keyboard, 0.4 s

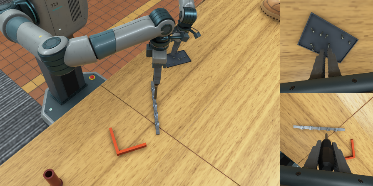R 71 756 663, 0 100 -1, -3 -1 -100, 29. L 194 990 1052, -15 99 6, -54 -3 -84, 8. Base. Camera 1020, 0 79 61, 100 0 0

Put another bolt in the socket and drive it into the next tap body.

R> x10 L> a3 f1 s4 k2 e4 l5
